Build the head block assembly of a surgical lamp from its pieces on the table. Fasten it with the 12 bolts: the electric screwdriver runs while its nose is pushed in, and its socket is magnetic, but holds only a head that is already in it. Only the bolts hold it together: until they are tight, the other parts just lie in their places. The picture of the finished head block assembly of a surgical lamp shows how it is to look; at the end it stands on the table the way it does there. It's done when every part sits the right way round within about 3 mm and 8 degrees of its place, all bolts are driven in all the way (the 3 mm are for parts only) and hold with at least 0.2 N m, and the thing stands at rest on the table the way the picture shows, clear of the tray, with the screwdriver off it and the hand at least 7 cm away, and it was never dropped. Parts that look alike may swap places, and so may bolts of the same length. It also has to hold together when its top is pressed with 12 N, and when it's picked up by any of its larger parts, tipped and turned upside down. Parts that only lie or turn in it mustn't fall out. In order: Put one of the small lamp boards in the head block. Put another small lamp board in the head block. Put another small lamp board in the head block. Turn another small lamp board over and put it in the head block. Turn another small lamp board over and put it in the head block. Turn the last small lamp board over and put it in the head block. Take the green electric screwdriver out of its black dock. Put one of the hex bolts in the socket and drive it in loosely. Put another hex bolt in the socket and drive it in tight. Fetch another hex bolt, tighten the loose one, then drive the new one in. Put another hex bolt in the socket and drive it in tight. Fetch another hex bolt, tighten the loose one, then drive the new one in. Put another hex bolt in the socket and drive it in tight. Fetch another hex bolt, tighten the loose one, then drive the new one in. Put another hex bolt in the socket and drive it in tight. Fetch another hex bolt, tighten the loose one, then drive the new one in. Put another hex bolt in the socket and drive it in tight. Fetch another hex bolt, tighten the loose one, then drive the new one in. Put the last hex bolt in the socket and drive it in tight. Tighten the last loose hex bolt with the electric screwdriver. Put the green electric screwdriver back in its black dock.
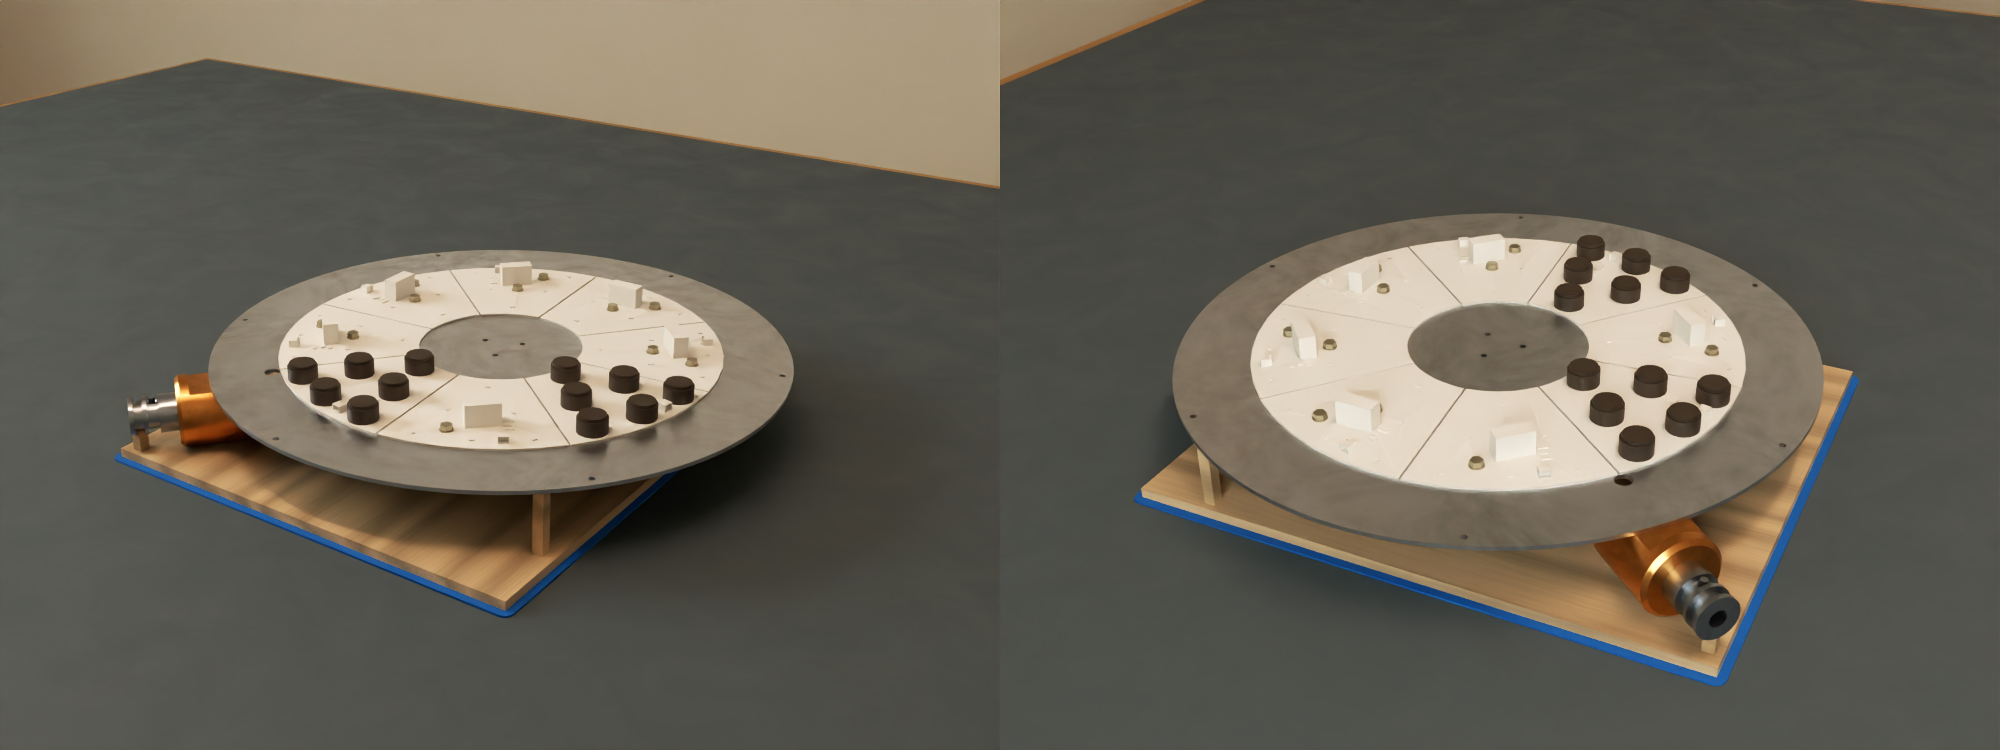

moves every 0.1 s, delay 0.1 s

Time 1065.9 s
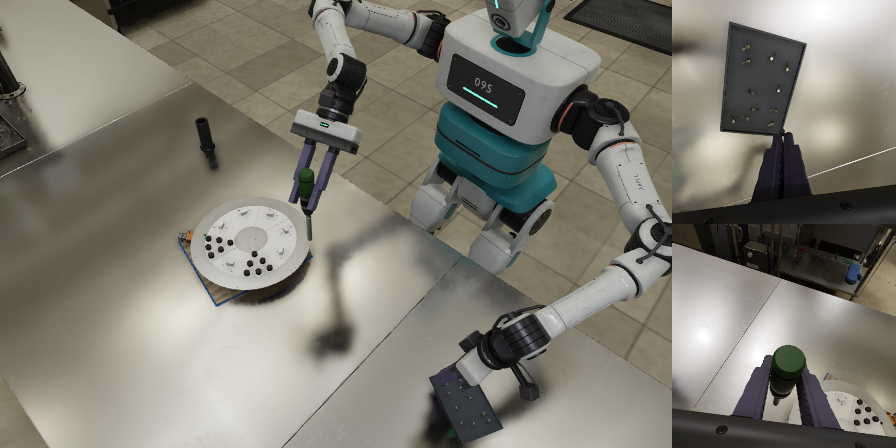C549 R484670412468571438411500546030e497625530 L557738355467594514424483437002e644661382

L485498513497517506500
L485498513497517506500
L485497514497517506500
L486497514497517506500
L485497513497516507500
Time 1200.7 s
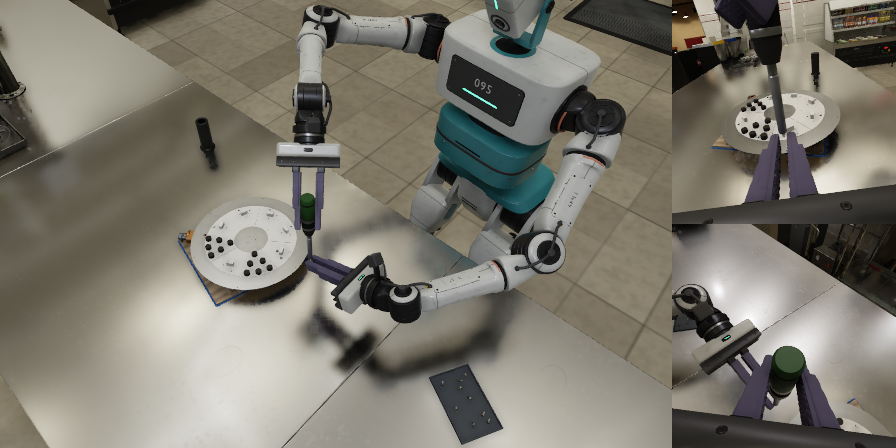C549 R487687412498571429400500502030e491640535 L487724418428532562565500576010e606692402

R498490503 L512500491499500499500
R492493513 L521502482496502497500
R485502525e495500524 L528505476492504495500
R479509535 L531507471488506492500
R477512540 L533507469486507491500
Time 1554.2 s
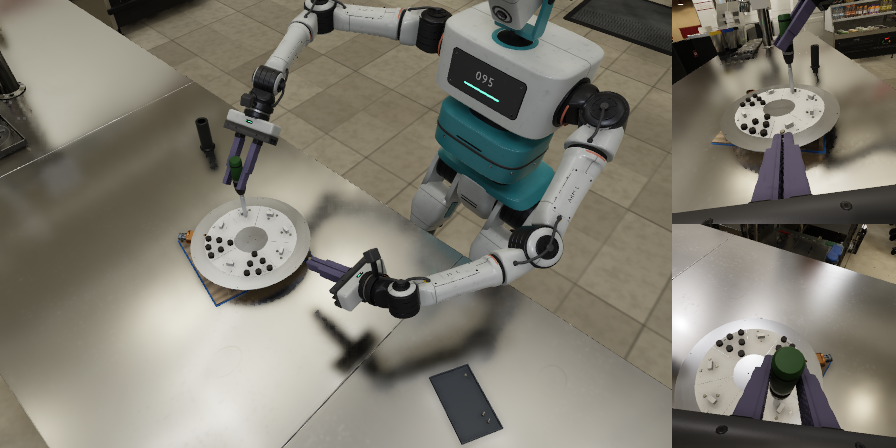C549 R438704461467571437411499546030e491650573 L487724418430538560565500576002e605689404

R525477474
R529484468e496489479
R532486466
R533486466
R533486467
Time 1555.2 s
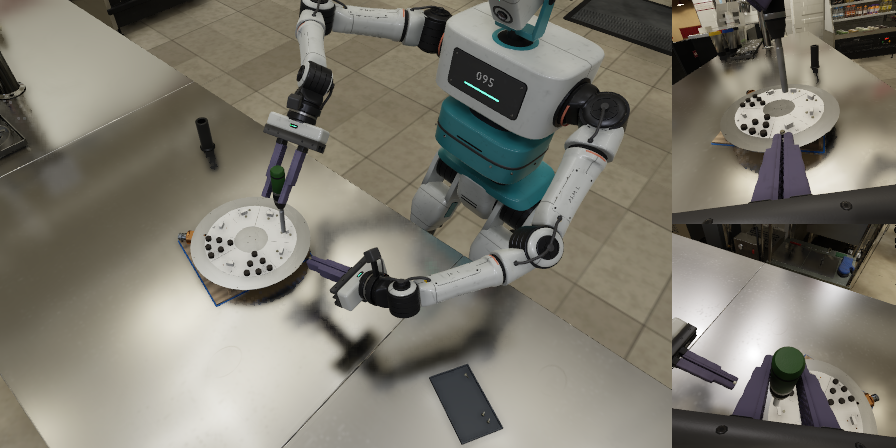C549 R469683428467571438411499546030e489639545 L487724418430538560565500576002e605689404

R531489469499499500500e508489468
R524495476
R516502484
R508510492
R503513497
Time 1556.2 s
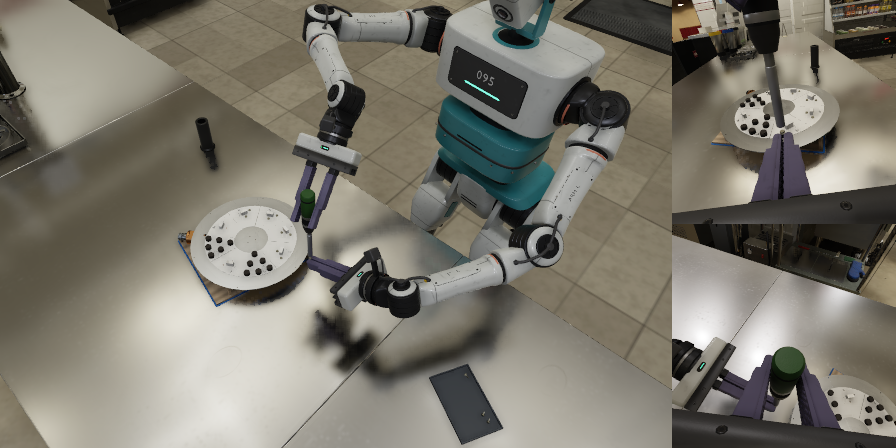C549 R484684412467570437411500546030e492637529 L487724418430538560565500576002e605689404

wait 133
R500501501500501500500
R499503501500502500500
R500504501500503500500
R500504501500503500500
R500504500500502500500
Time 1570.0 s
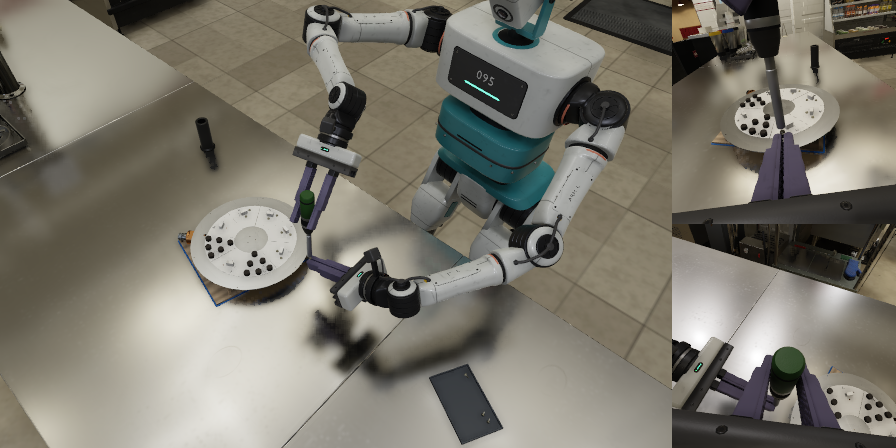C549 R484685413466570438412500548030e492637529 L487724418430538560565500576002e605689404

hold
R500501500
hold
R501500500
R500500501
R500501501
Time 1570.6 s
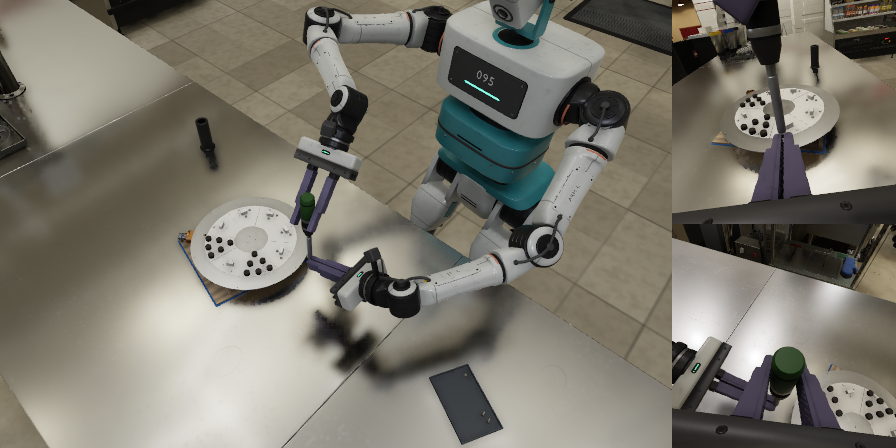C549 R484686412464571439413500550030e492638528 L487724418430538560565500576002e605689404

hold
R501500500500497500500 L500499500
R502500499500492500500
R502500499500488500500
R502500499500486500500
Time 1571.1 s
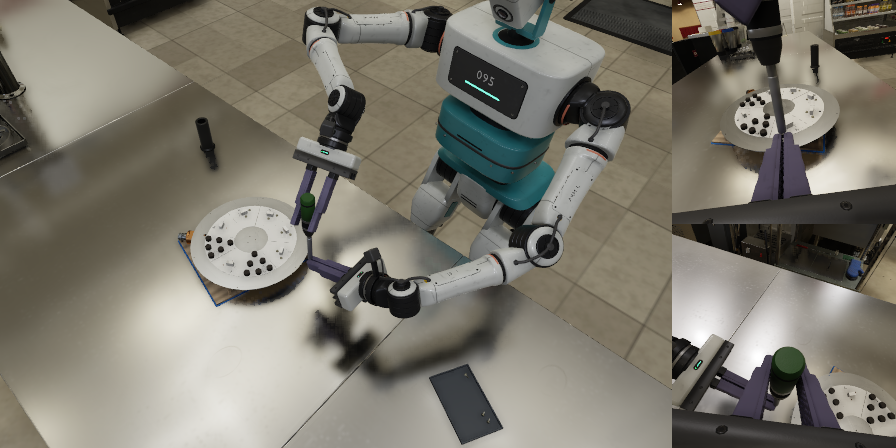C549 R484687412468570437411500545030e492639530 L488724418430538560565500576002e605689404

R503500499500486500500
R503500499500487500500
R504499499500487500500
R504499500500487500500
R503499500500489500500
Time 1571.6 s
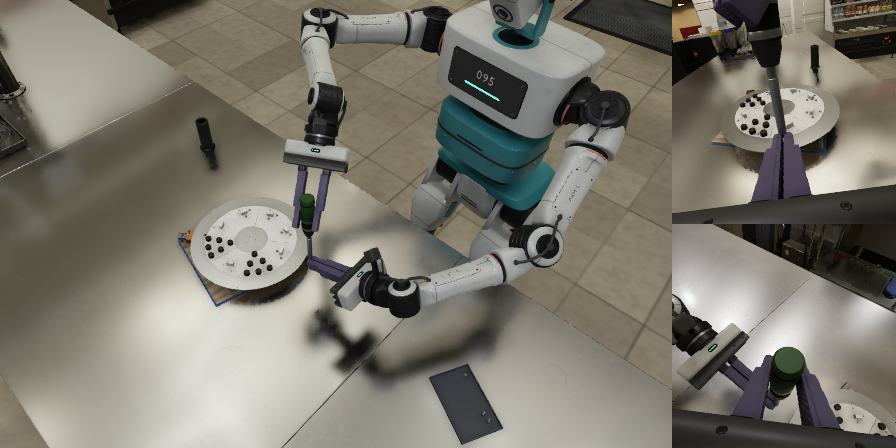C549 R486687412486571431402500520030e490642534 L488724418430538560565500576002e605689404

hold
hold
hold
hold
hold
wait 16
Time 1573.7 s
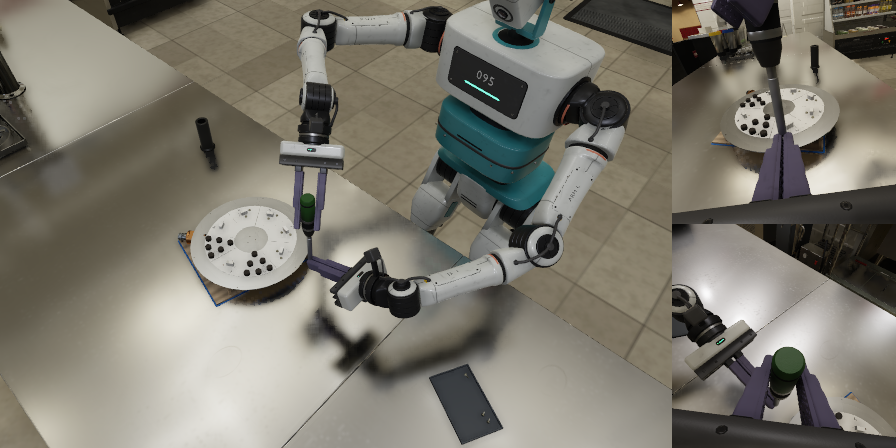C549 R486687412492571430401500511030e490643535 L488724418430538560565500576001e605689404

hold
hold
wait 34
L500500500500500500515
hold
hold
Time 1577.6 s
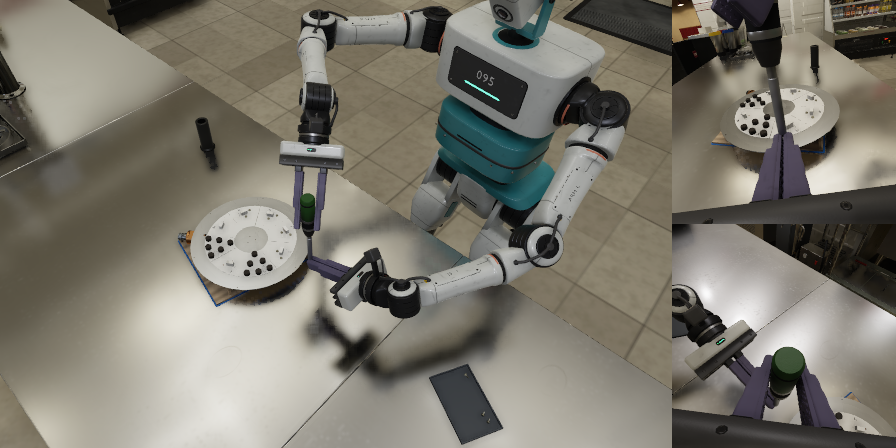C549 R486687412492571430401500511030e490643535 L488724418430537560565500576001e605689404

hold
R500498500 L501500500
R498494502 L507500495
R495489504 L515500488499500498500
R483493512 L526502479496499495500
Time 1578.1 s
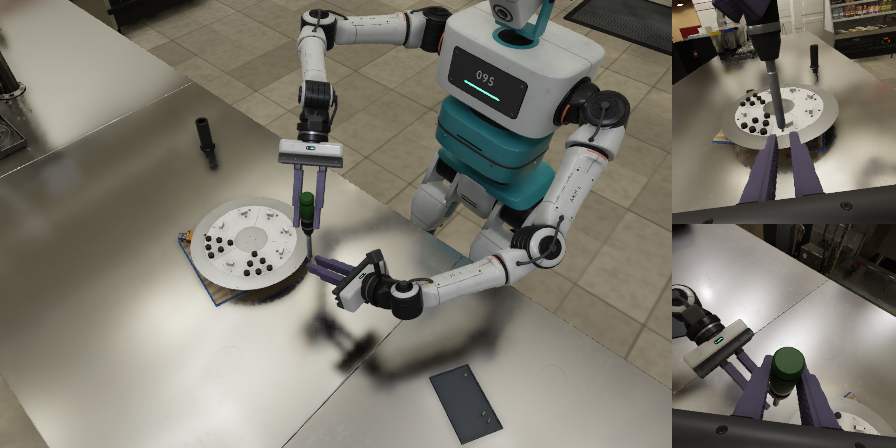C549 R486685412493571430401500510030e490643535 L490724416430538560565500576016e606689404

R470500521 L534504472493499491500
R461506526e496506524 L539508468491500488500
R457508528 L541508466490500487500
R456508528 L543509464490499487500
R456508529 L543508465490500487500
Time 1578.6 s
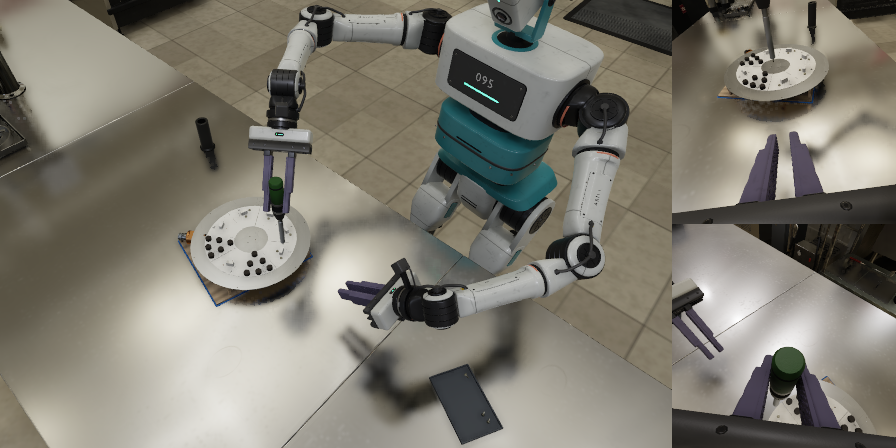C549 R467687425493571430401500510030e488645545 L510727399438560551563499577016e620684393

R456509529 L543509465490500486500
R457509529 L543509464490500486500e516479490
R458509528501500501500 L544509464490500486500
R458509528 L544509464490499486500
R460510526 L544509464489499486500
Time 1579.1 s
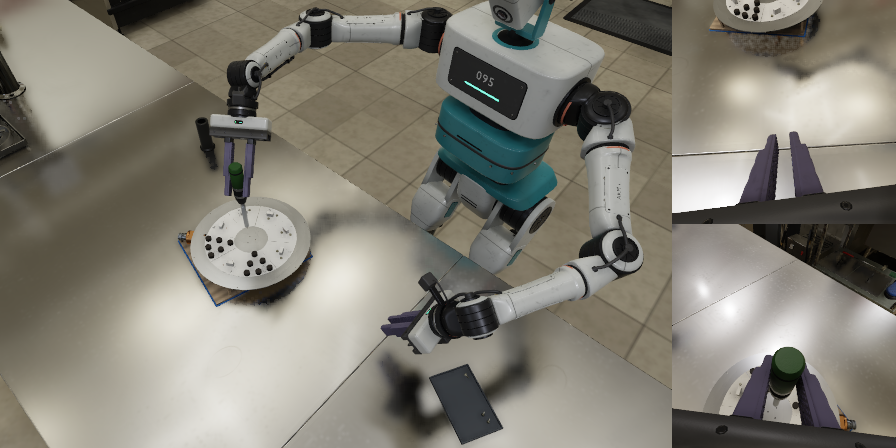C549 R443692441493571430400500510030e488650552 L534732379456582537562498578016e631674387

R464511524 L544508464489500486500
R474513517 L544506464490500486500
R484517510 L545506464490499486500
R493517504 L545507463489499486500
R498516502 L545507463489499487500
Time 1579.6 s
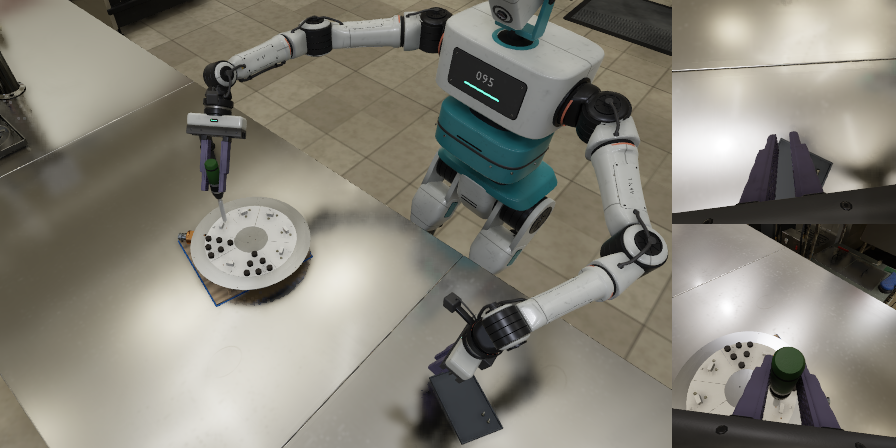C549 R429700451493571430400499510030e488655550 L558736358479596518561499580016e637668384

R500509501500500500500 L542507465490499487500
L537509469492500488500
R500499500 L526512478494500492500
L517515486496500495500
L509517493497500497500
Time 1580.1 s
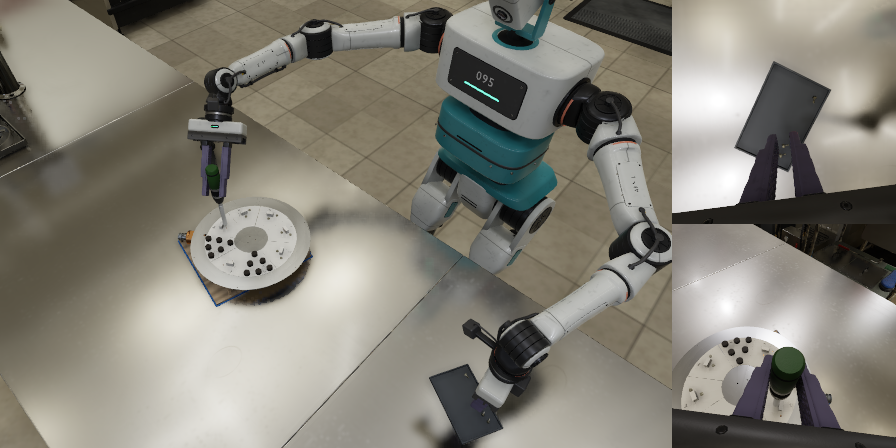C549 R429704451493571430400499510030e488657550 L577742342498600502560499580016e640665383

L501517498
L499511500
hold
hold
hold
hold
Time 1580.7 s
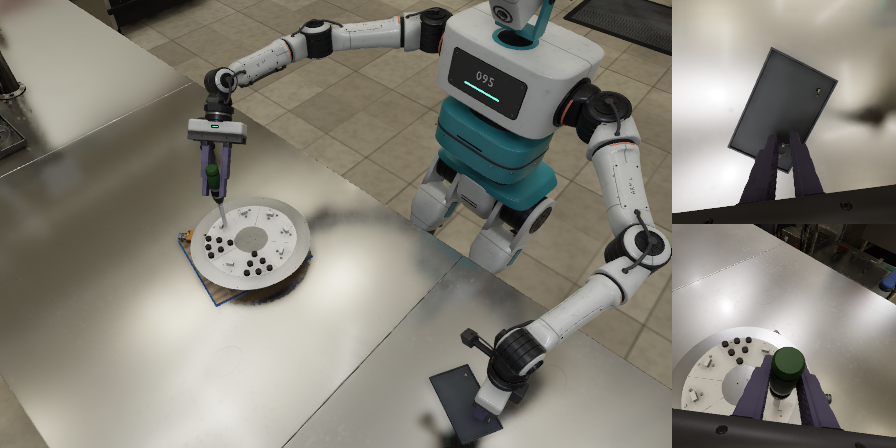C549 R429704451493571430400499510030e488657550 L578748341500600500560500580016e639668384

hold
hold
hold
hold
hold
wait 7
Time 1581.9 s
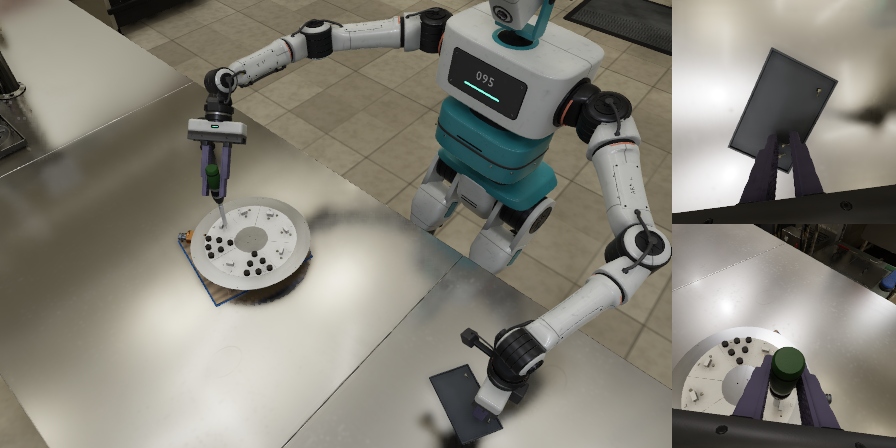C549 R429704451493571430400499510030e488657550 L578747341500600500560500580016e639668384

hold
hold
hold
hold
hold
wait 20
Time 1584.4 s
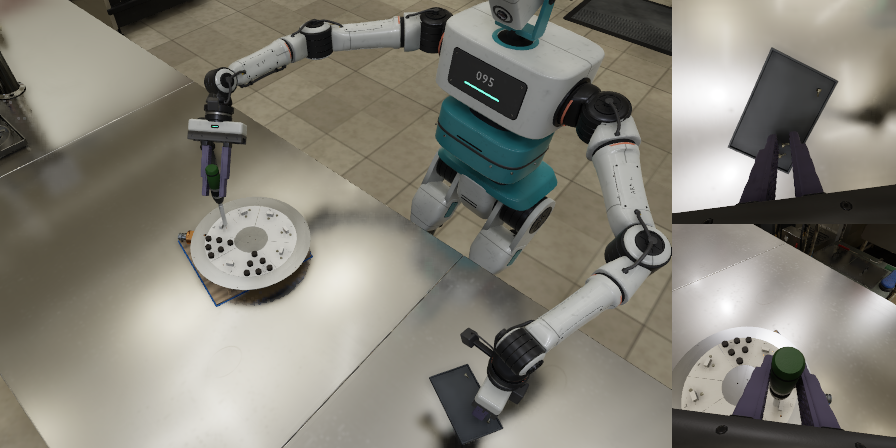C549 R429704451493571430400499510030e488657550 L578747341500600500560500580016e639668384

hold
hold
hold
hold
hold
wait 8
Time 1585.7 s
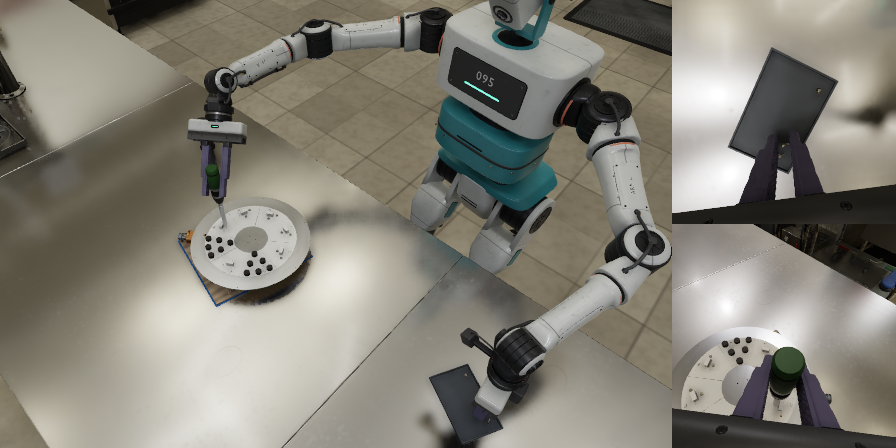C549 R429704451493571430400499510030e488657550 L578747341500600500560500580016e639668384

hold
hold
hold
hold
hold
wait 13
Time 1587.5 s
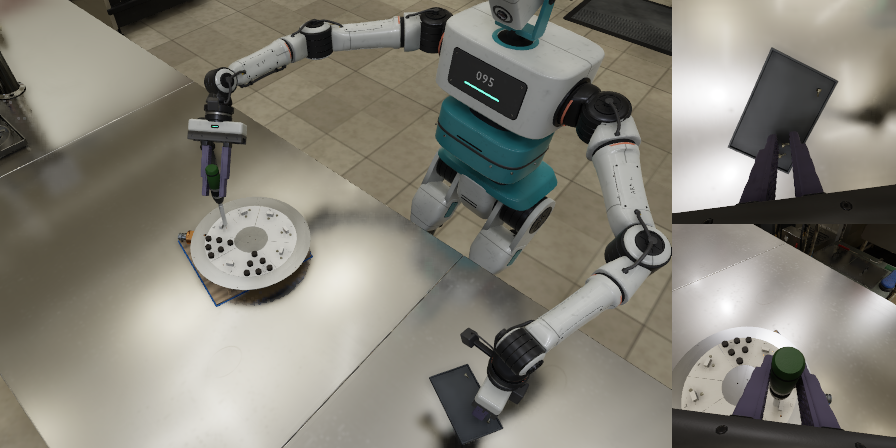C549 R429704451493571430400499510030e488657550 L578747341500600500560500580016e639668384

hold
hold
hold
hold
hold
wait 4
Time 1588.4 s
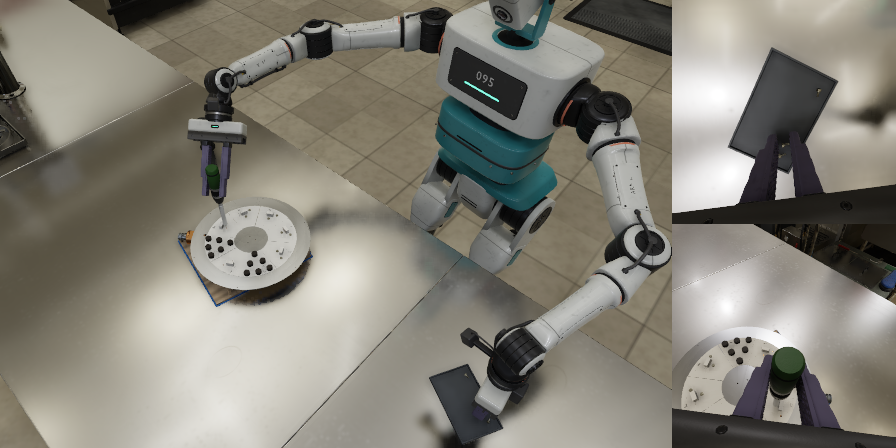C549 R429704451493571430400499510030e488657550 L578747341500600500560500580016e639668384

hold
hold
hold
hold
hold
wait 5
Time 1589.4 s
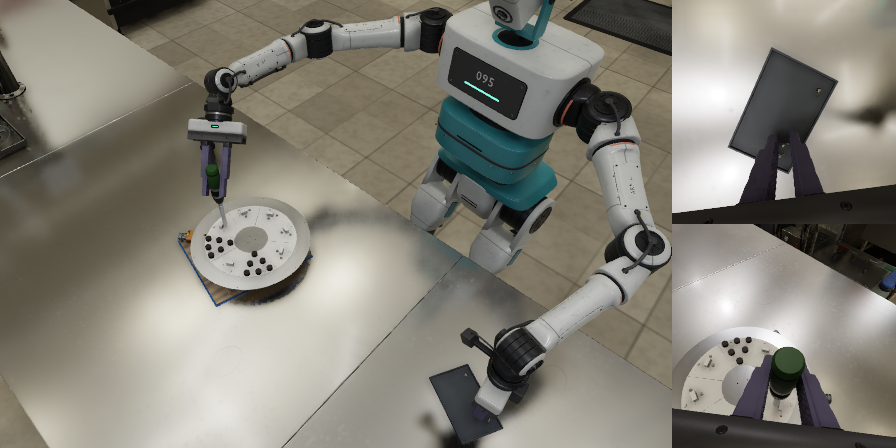C549 R429704451493571430400499510030e488657550 L578747341500600500560500580016e639668384

hold
hold
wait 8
R500500500 L501502500
R500502499 L501505500
R500503499 L501507500
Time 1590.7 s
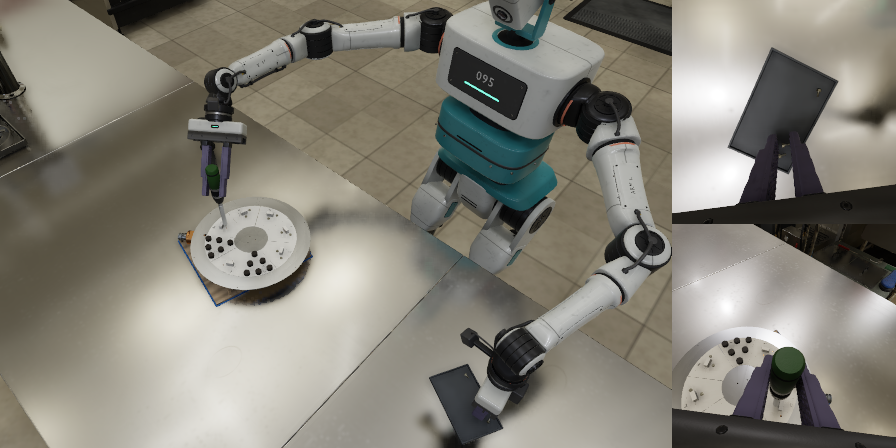C549 R429704451493571430400499510030e488657550 L578748341500600500560500580016e639668384

R500502500 L500506500500500500484
L500504500
R500500500
R501500500
hold
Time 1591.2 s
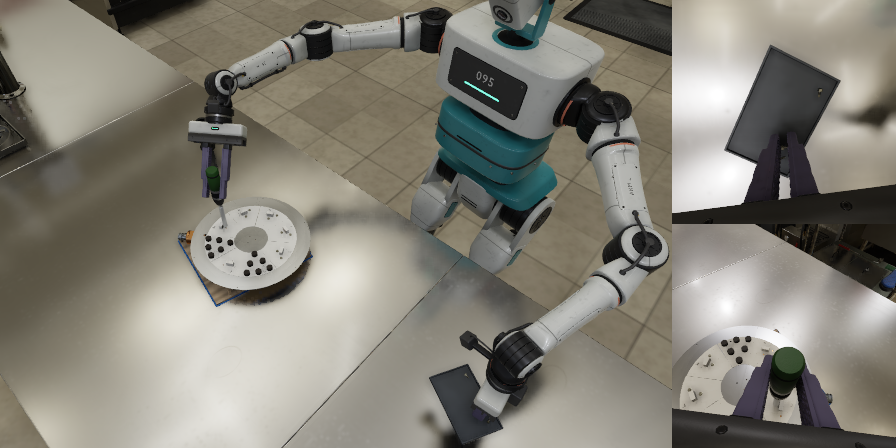C549 R428705451493571430400499510030e488658550 L578750341500600501560500580010e638669384

R500500501
R499500501
R499501500
R500501500
R500502500
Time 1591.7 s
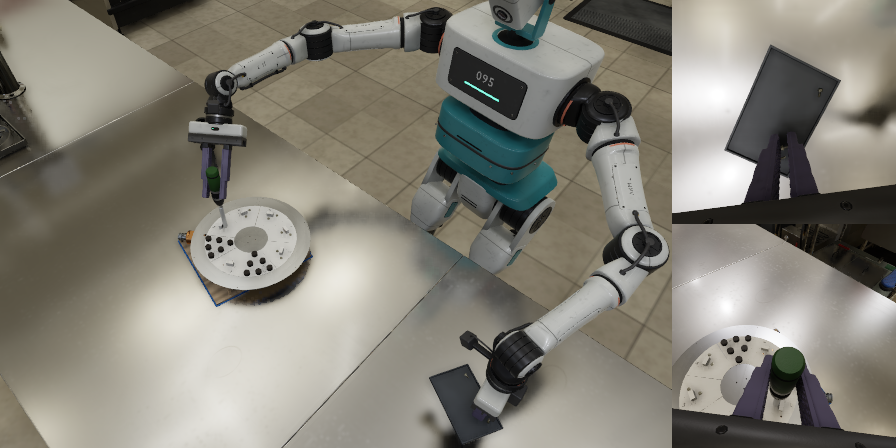C549 R428706451493571430400499510030e488658550 L578750341500600500560500580010e638669384

R500502500
hold
R500501500
hold
hold
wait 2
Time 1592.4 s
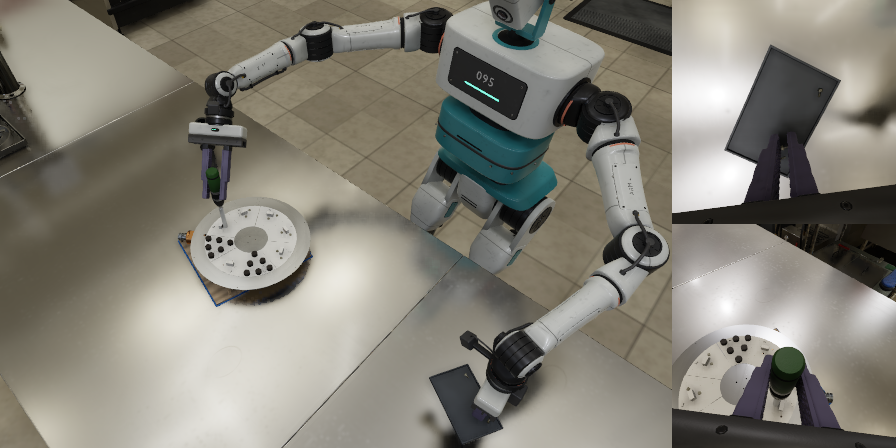C549 R428706451493571430400500510030e488658550 L578750341500600500560500580010e638669384

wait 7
R500502500 L500498500
R500503500 L500493500
R500505500 L497491500500504500500
R500506500 L495494501500509500500
R500506500 L493497501500512500500
R500506500 L492499501500514500500
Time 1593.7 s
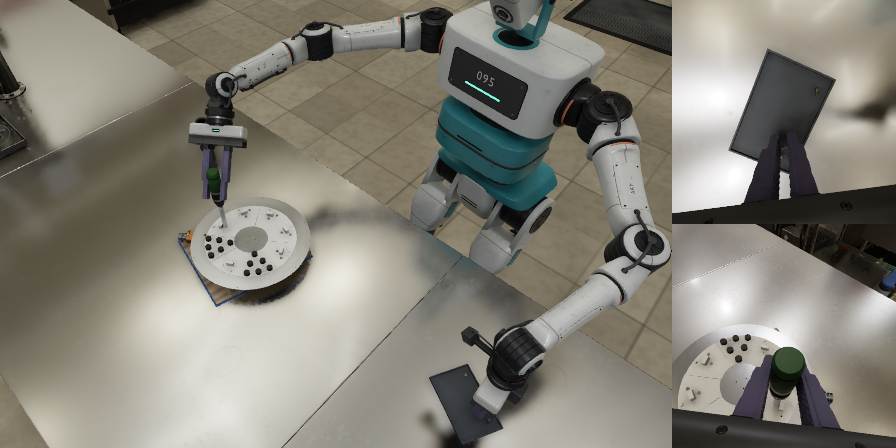C549 R428707451492571430401499510030e488658550 L578747341500600500565500576010e638668384

L493501501500512500500
R500506500 L496503500500508500500
L497506500500505500500
L498509501
L500508500500501500514
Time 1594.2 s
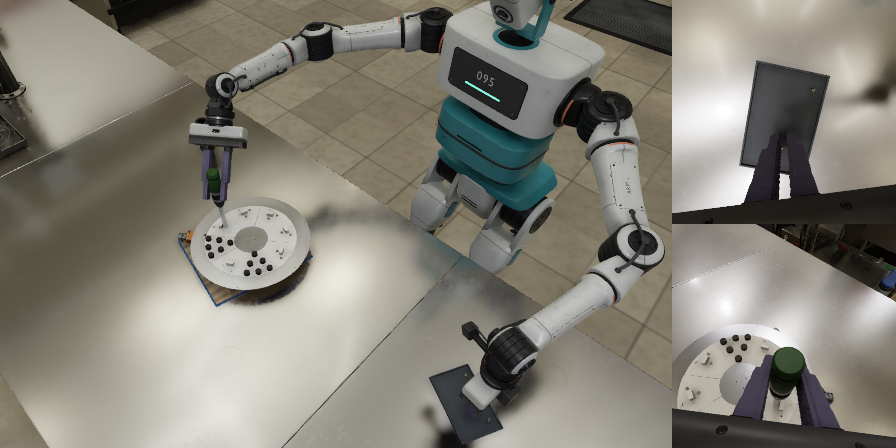C549 R428707451492571430401499510030e488659550 L575748341500600500578500563010e636668384

L500504499500500500504
hold
hold
hold
hold
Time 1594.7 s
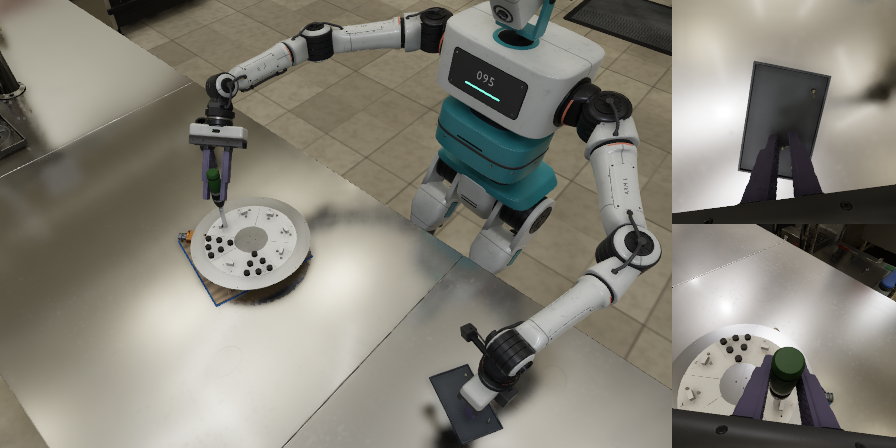C549 R428707451492571430401499510030e488659550 L575750341500600501578500562015e635669384

L500499500
R500506499 L500493500500499500500
R500504500 L500490499500495500500
R500502500 L500493500500490499500
R500500500 L500498500500486499500
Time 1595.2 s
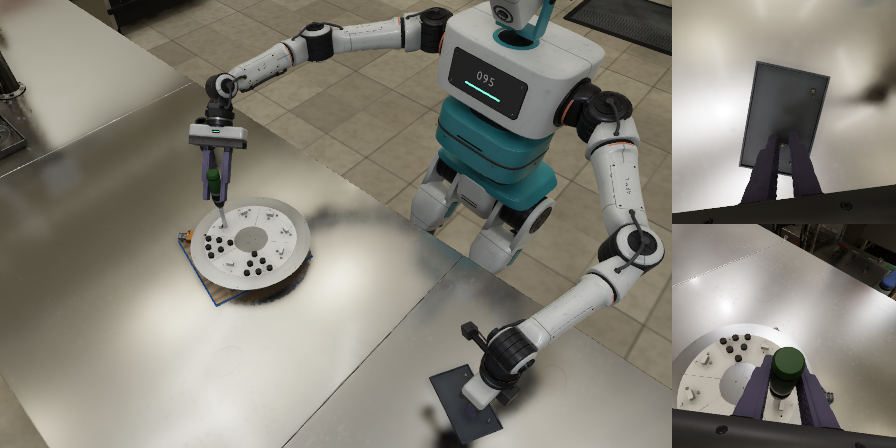C549 R428707451492571430401499510030e488659550 L575748341500600500576500565014e636668384

R500499500 L500500500500483499500
L501501500500482498500
R500500500 L502501501500482498500
L502500500500482499500
L502500500500482499500
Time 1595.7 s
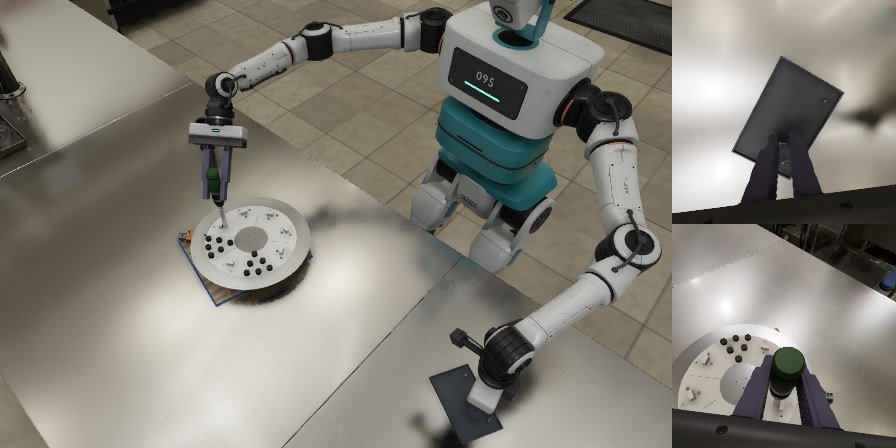C549 R428707451493571430400499510030e488658550 L576747341503600501552498585014e634668384

L502500500500483498500
L501500500500483498500
L501500500499482499500
L502500500499482499500
L502500501500483499500
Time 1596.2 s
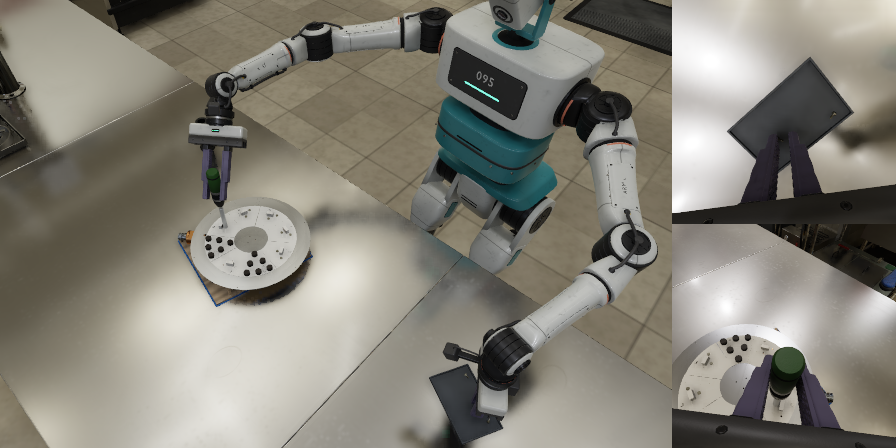C549 R428707451493571430400499510030e488658550 L576747341505600502520497598014e633668384

L501500501500483499500
L502500500500482498500
L502500500500482498500
L501500500500482499500
L501500501500482499500
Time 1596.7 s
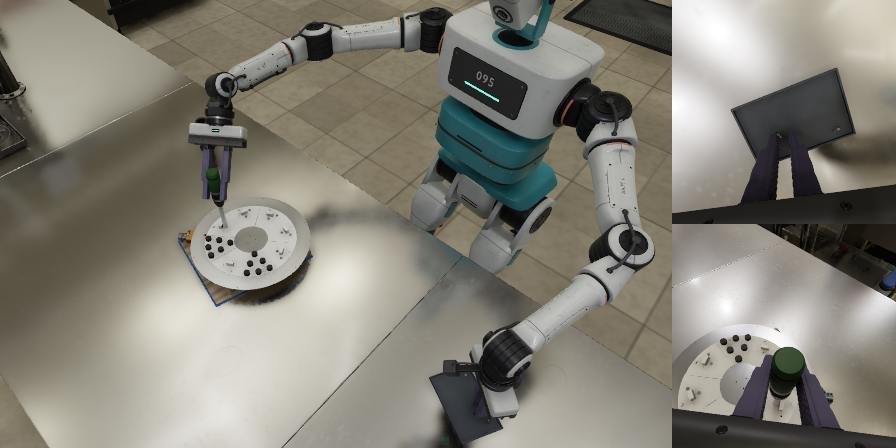C549 R428707451493571430400499510030e488658550 L577747342507600503486498599014e632668385

L501500501500483498500
L501500500500483498500
L501500500500483499500
L502500501499483499500
L502501500499486499500
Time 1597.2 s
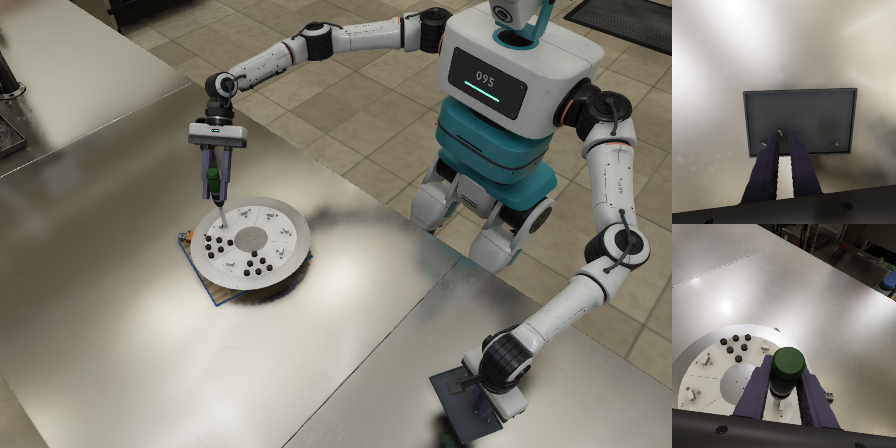C549 R428707451493571430400499510030e488658550 L578747342508600506453498588014e630668385

L501500500500490499500
L500500500500494500500
L500500500500498500500
hold
hold
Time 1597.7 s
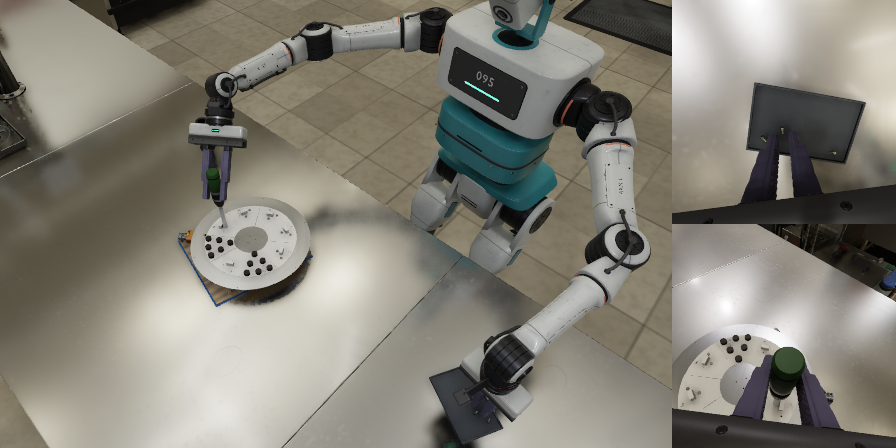C549 R428707451493571430400499510030e488658550 L579747342508599507439499579014e630669385

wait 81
L500501500
L500503499498501502500
L500506499497502503500
L500507500
L499505500500501501500
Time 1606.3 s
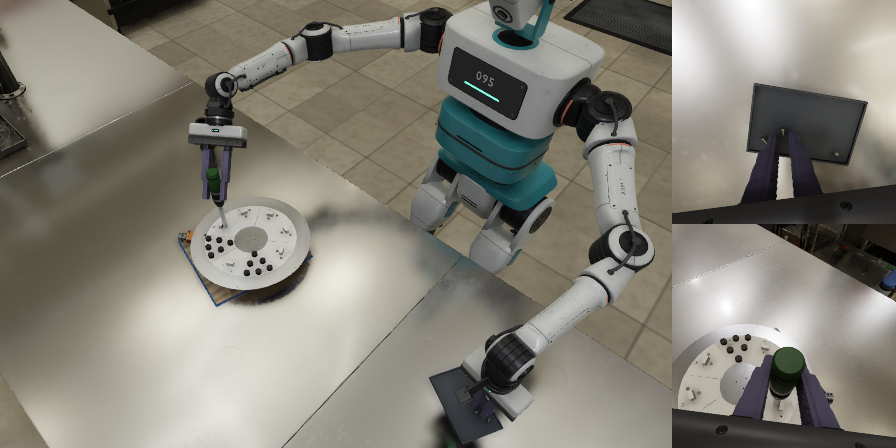C549 R428707451493571430400499510030e488658550 L579749342506600504440500580014e633669385

L500503500
L500501500
hold
L500501500500500500486
hold
hold
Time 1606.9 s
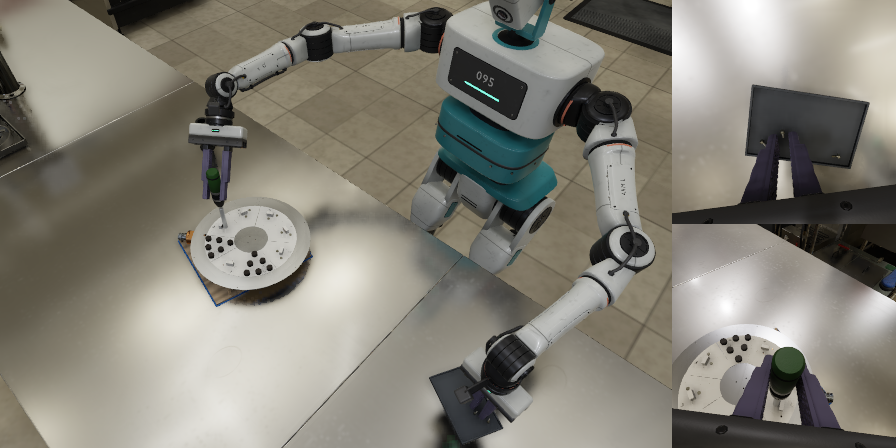C549 R428707451493571430400499510030e488658550 L578750342505600504441499581014e633670385

hold
hold
hold
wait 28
L501497500
L501490500
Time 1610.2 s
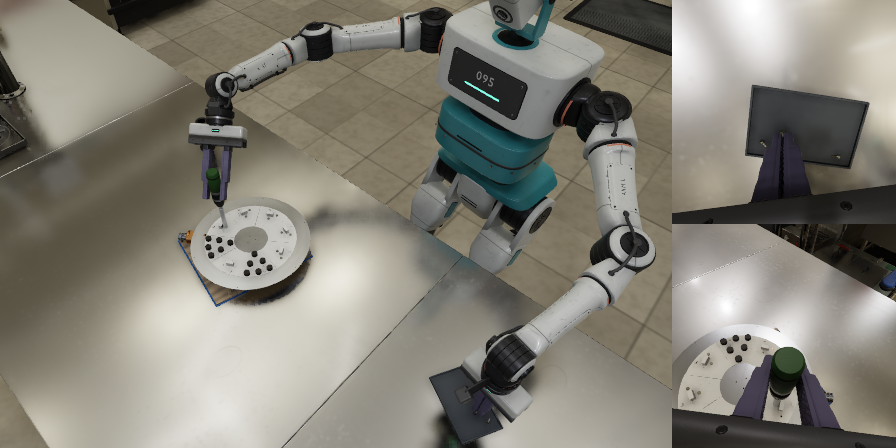C549 R428707451493571430400499510030e488658550 L578750342505600504441499581002e633670385

L496482502500501501500
L489478508500503504500
L481480514500506507500
L474487519501509511500
L469492523501511513500
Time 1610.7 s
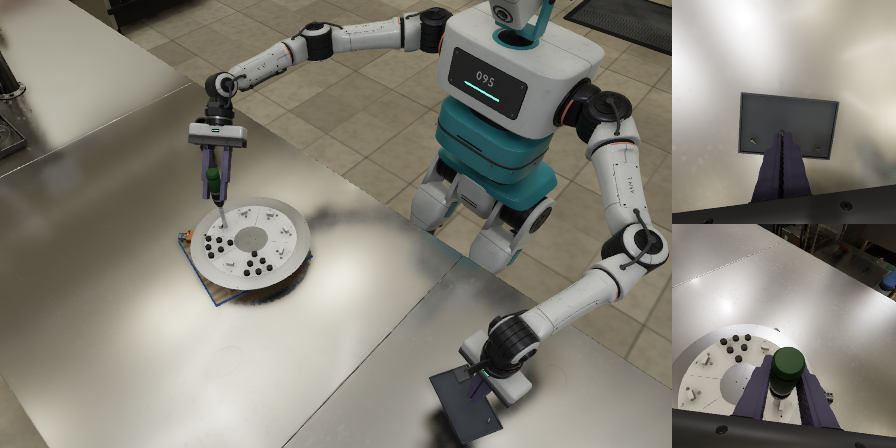C549 R428707451493571430400499510030e488658550 L572740346497600504447495585002e637667384

L467494524501511514500
L466494525501511515500
L466496525501511515500
L466495526501511515500
L467496526501512514500
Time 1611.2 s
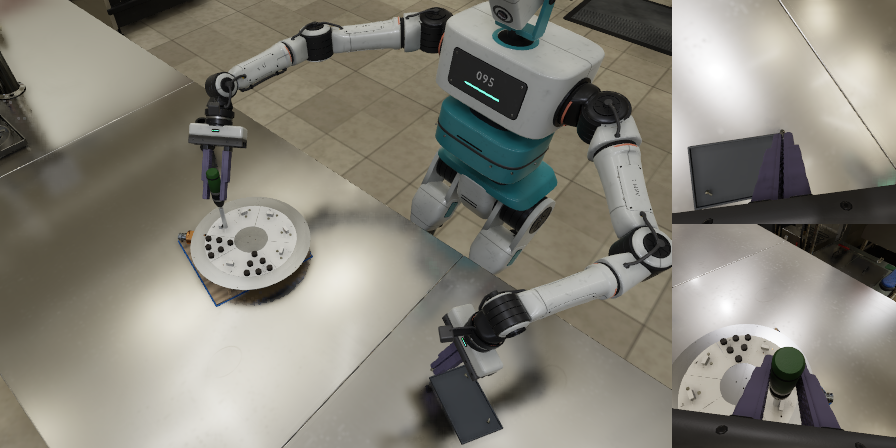C549 R428707451493571430400499510030e488658550 L554737360472596509469482594002e642669384

L467495526500512514500
L466495527500511515500
R500496500 L467494526501511515500
R500489500 L468494526501512514500
R502479498 L468494526501511514500
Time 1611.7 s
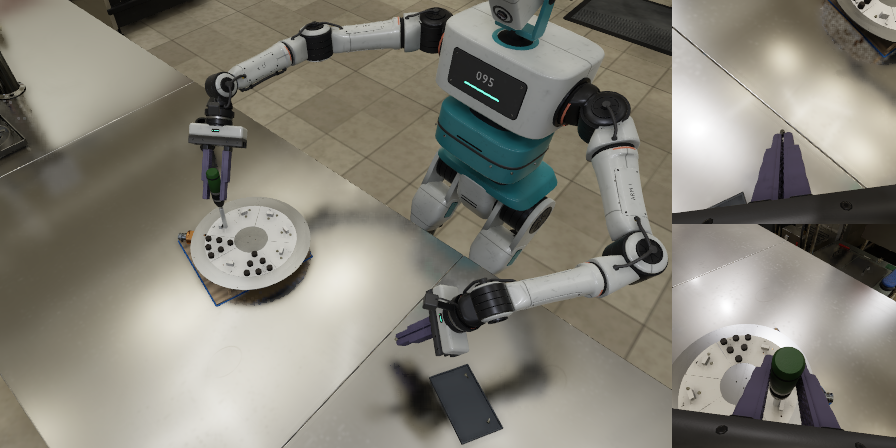C549 R428707451493571430400499510030e488658550 L536734375450585519497477597002e642674386

R507471495500501500500 L467493527500511515500
R516472490500503500500 L467494527500511515500
R527478482500505500500 L468495527501511514500
R535484476500507500500 L468493526501512514500
R538486475500507500500e500484503 L469493526500512514500
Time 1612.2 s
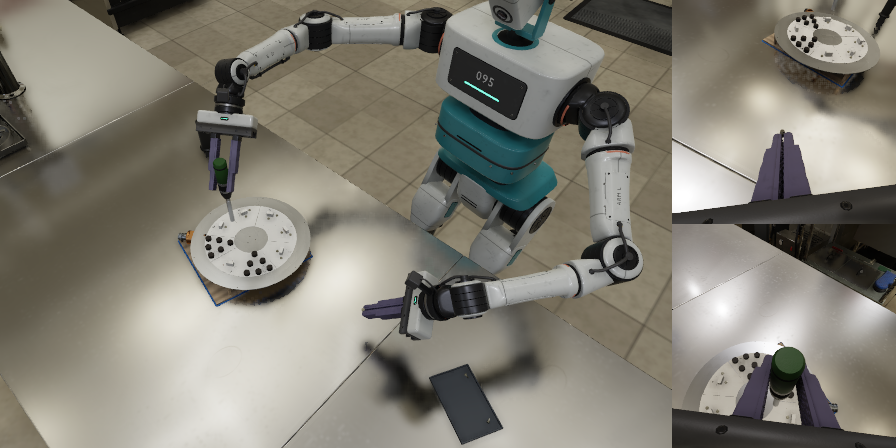C549 R437694445488571431401499516030e488652553 L518731390435568533524478594002e635682389

R538485475499507499500 L469493527500511515500
R538486474499507499500 L470493528500511515500
R539487474500507499500 L470493527500511514500
R539486474500507499500 L469493527500511514500
R539485474500507499500 L470493527500511514500
